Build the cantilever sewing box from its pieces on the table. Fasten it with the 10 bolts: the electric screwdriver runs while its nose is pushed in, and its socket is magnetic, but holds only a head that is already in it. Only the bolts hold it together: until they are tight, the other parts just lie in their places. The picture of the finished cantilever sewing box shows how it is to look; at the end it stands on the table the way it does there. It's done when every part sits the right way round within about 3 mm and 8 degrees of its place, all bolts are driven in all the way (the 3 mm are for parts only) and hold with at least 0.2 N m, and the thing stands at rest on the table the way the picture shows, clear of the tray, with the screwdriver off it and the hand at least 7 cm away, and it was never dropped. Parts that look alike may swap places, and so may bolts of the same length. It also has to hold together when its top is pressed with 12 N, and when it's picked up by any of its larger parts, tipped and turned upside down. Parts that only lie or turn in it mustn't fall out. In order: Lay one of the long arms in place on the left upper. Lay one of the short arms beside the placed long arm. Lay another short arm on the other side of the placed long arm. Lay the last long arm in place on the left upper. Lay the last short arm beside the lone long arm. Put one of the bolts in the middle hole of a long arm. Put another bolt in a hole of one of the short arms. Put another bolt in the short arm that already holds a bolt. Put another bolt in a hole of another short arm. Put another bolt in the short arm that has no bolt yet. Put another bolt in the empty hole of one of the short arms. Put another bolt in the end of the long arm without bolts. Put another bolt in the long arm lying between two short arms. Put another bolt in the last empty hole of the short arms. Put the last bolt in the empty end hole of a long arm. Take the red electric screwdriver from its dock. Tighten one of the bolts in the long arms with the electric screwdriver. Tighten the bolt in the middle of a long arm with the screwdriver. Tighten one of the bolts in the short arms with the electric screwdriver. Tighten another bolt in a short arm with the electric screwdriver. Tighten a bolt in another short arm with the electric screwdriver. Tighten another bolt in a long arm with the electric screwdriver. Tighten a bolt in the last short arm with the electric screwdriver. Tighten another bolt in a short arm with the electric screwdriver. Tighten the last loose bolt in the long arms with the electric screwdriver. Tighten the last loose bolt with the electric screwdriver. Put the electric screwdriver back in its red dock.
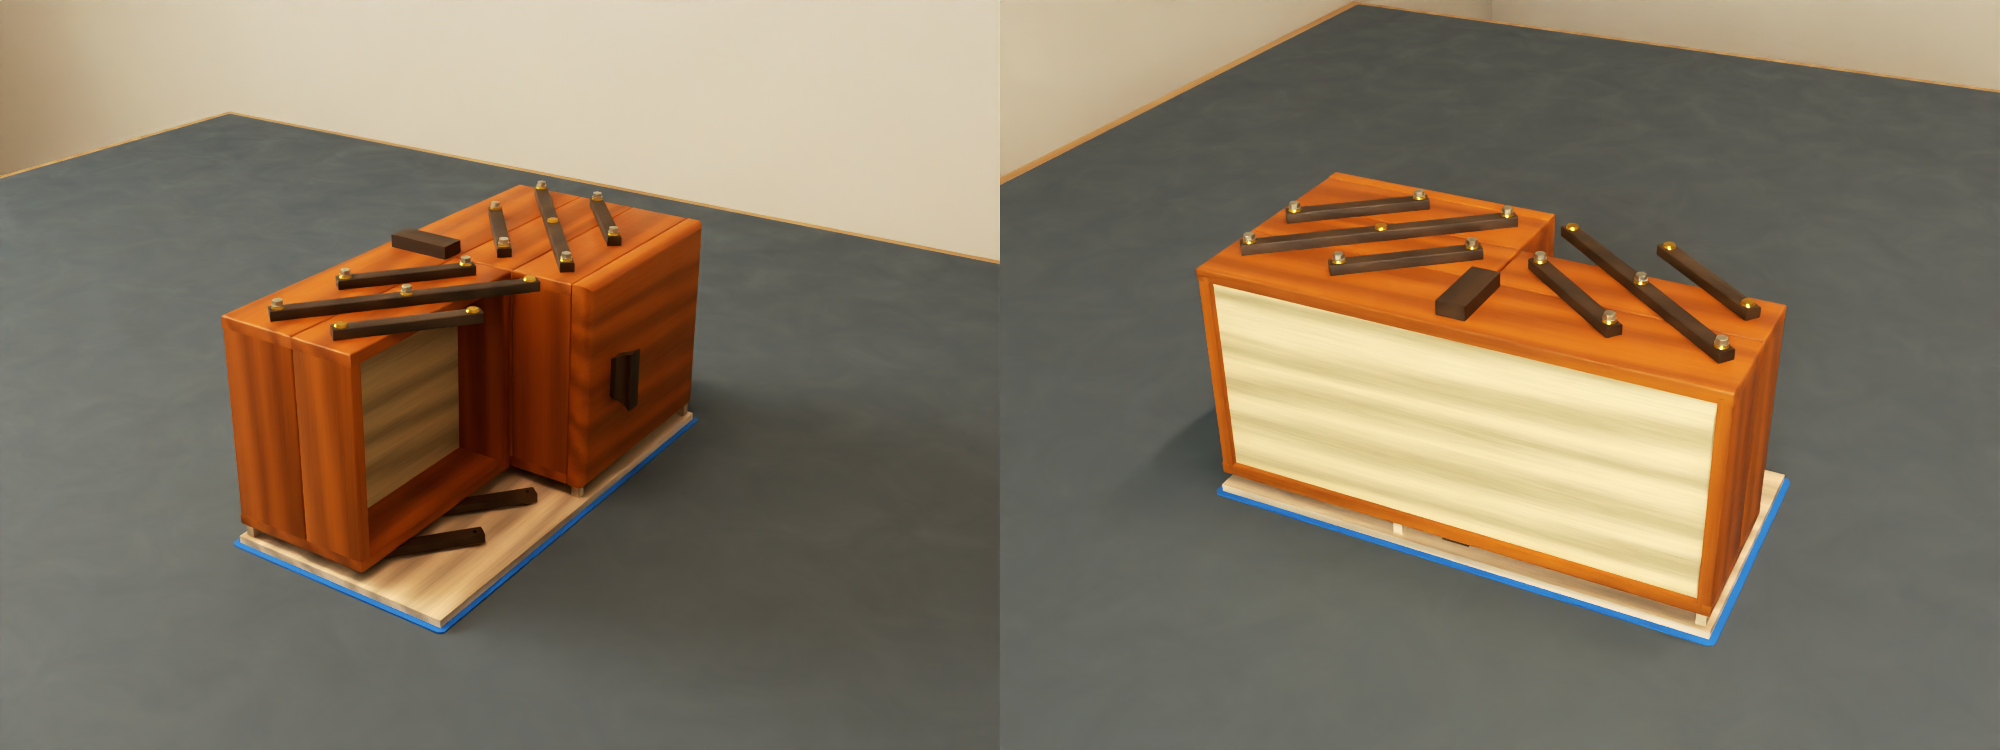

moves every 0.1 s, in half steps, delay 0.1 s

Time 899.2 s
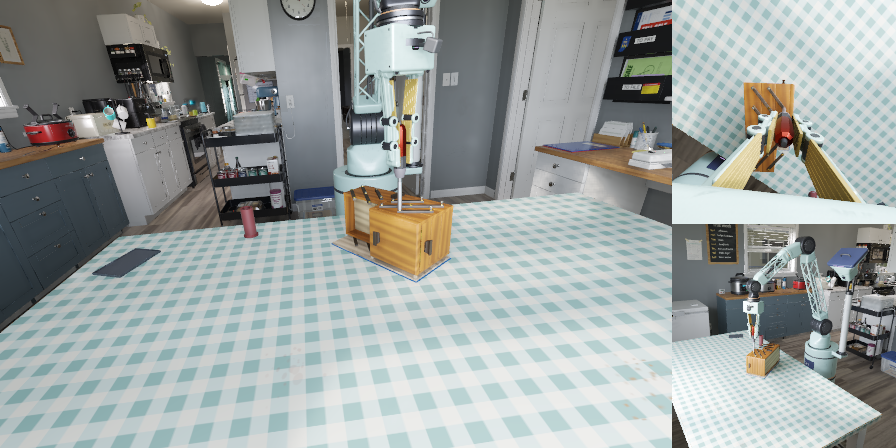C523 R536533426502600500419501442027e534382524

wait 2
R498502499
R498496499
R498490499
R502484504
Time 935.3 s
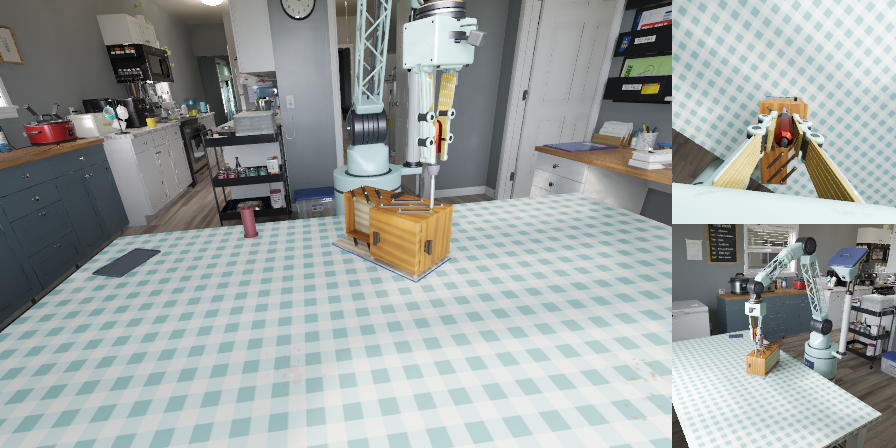C523 R554532423501600500419501442027e541383521

hold
hold
hold
hold
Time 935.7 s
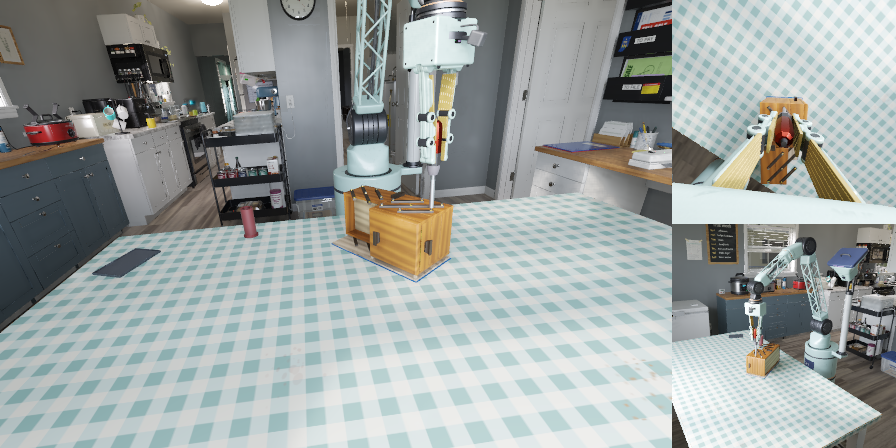C523 R554532423501600500419501442027e541383521

hold
hold
hold
hold
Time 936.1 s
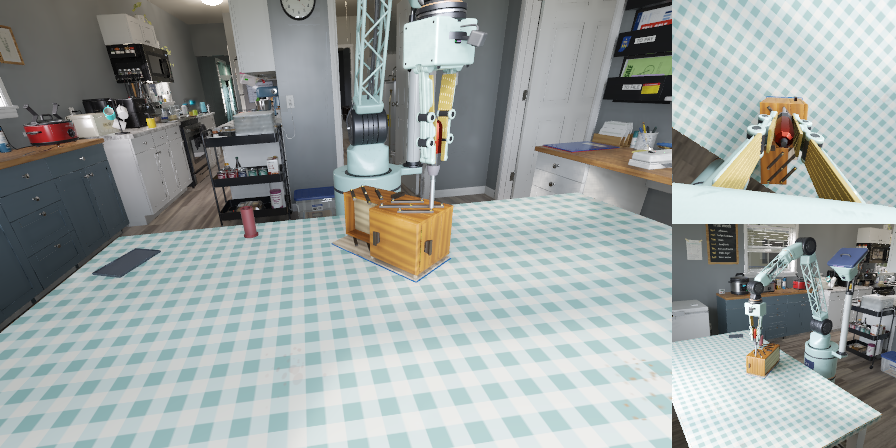C523 R554532423501600500419501442027e541383521

hold
R500508500
hold
hold
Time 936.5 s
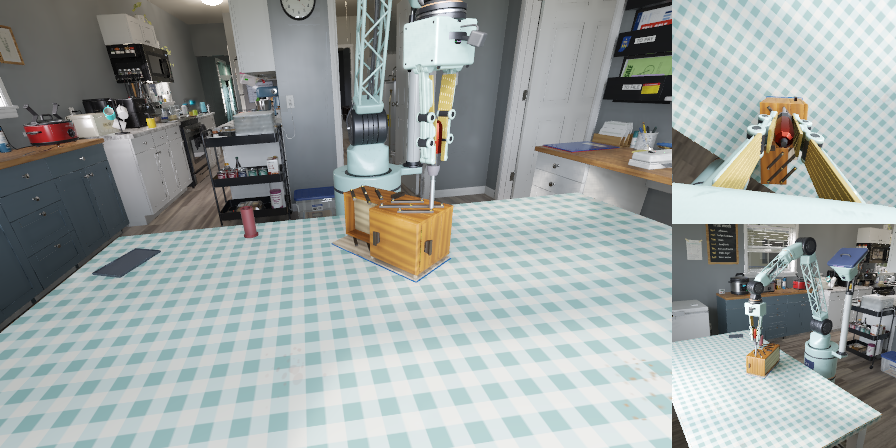C523 R554532423501600500419501442027e541383521

hold
hold
hold
hold
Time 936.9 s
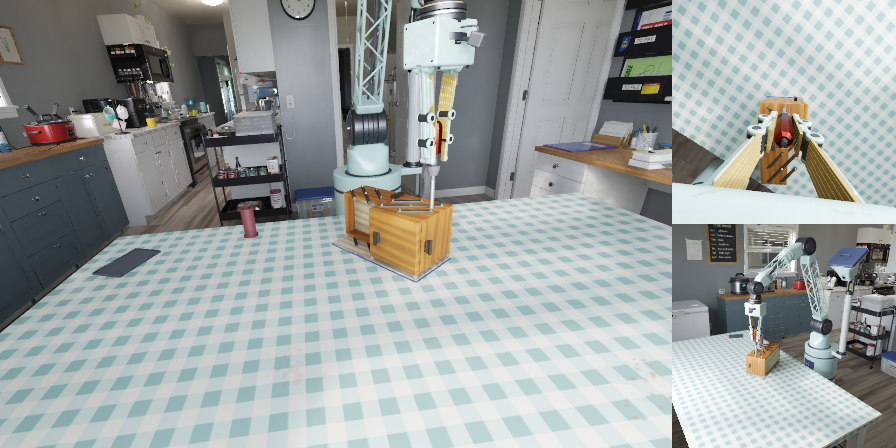C523 R554532423501600500419501442027e541383521

hold
hold
hold
hold
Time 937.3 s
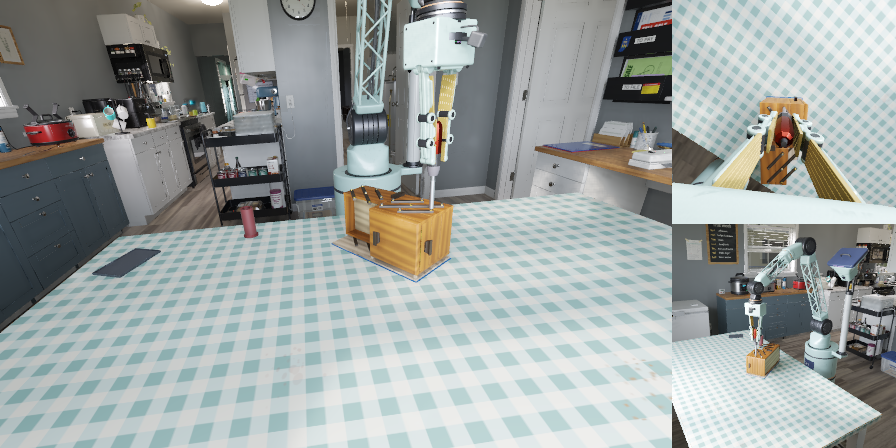C523 R554532423501600500419501442027e541383521

hold
hold
R500508500
hold
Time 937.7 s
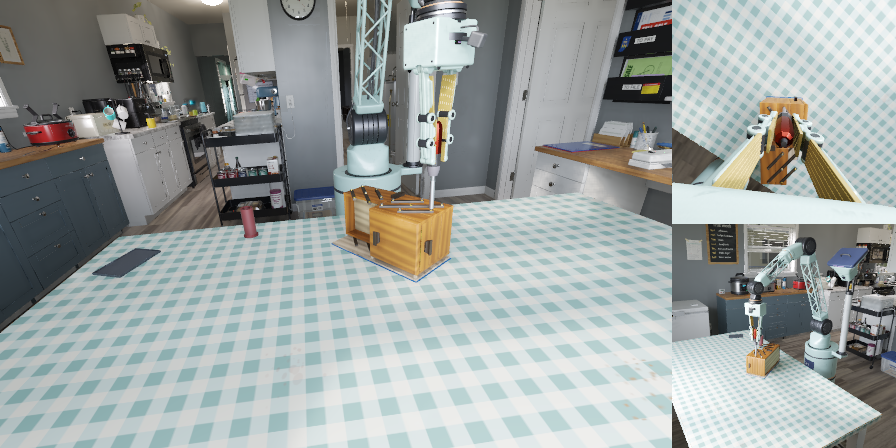C523 R554533423501600500419501442027e541383521

hold
hold
hold
hold
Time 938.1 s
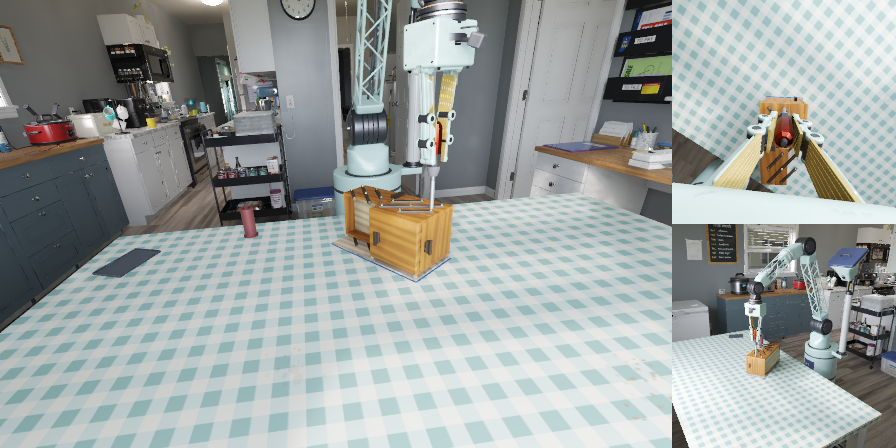C523 R554533423501600501419501442027e541383520

hold
hold
hold
R498508499
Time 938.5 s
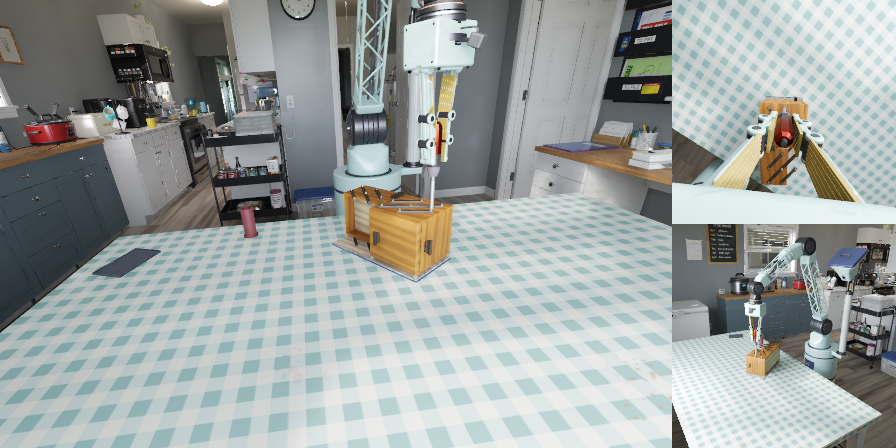C523 R554533423501600500419501442027e541383520

hold
hold
R500506500
hold
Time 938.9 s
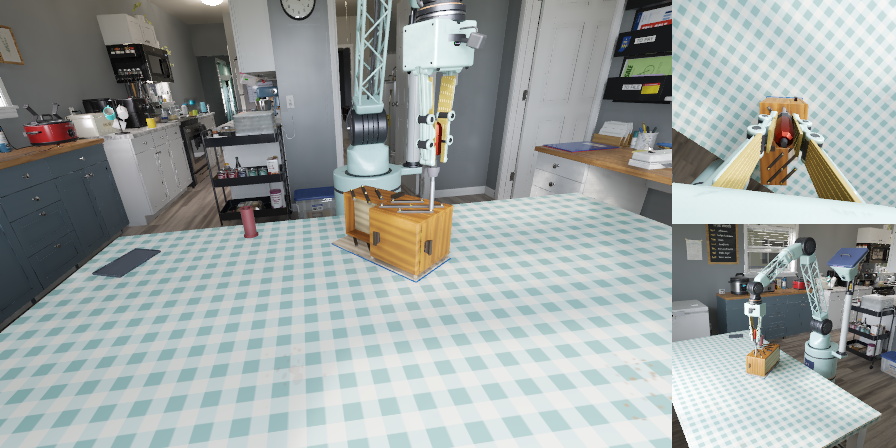C523 R554533422501600501419501442027e541383520

hold
R500506500
R500508500
hold
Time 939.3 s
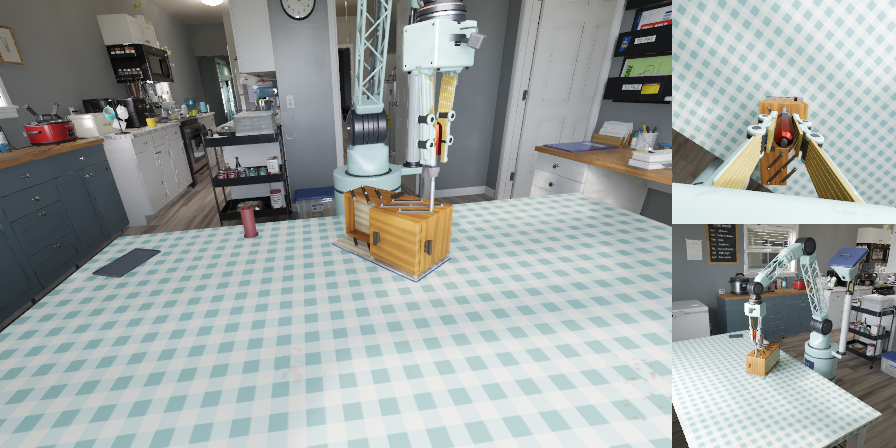C523 R554533423501600501419501442027e541383520

hold
hold
hold
hold
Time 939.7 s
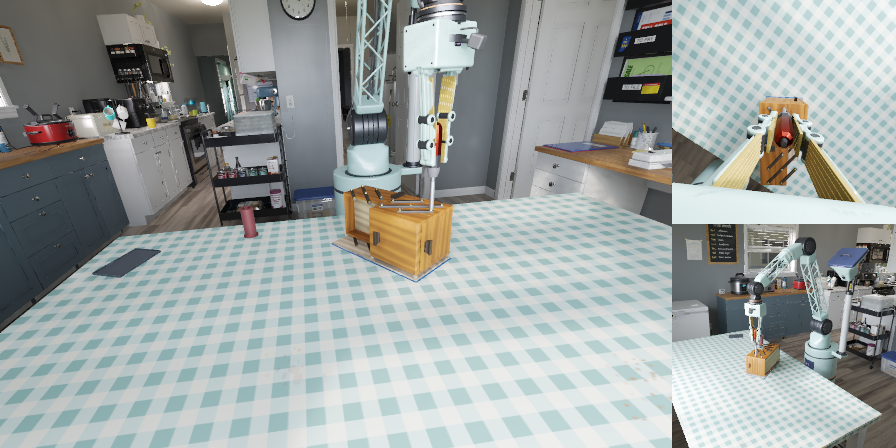C523 R554533423501600501419501442027e541383520

hold
hold
hold
hold
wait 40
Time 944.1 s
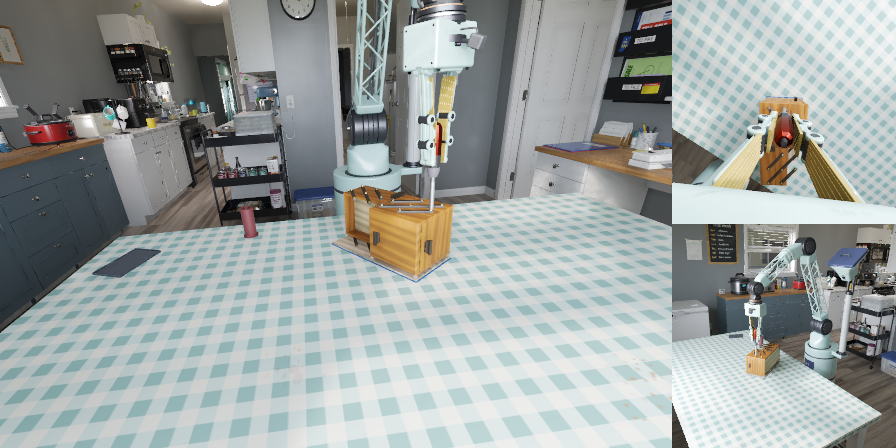C523 R554533423501600501419501442027e541383520

R500504500
R500500500
R500494500
R500488500
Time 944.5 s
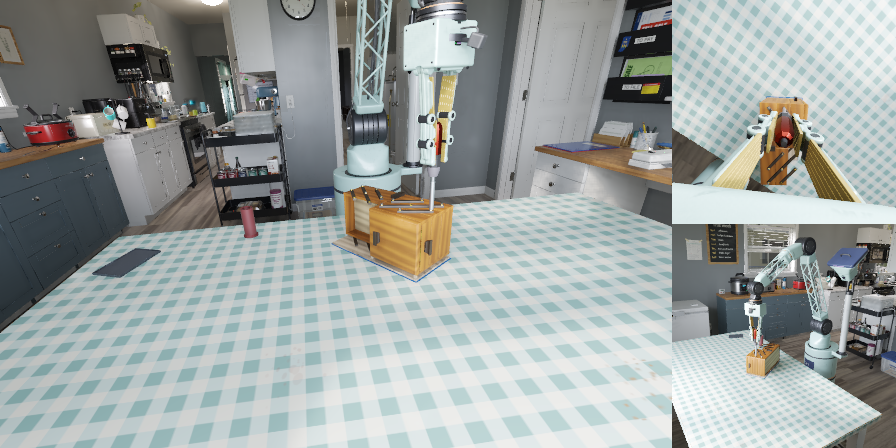C523 R555533423501600501419501442027e541383521

R500476500
R497468500
R483466507500506500500
R466466517500512500500
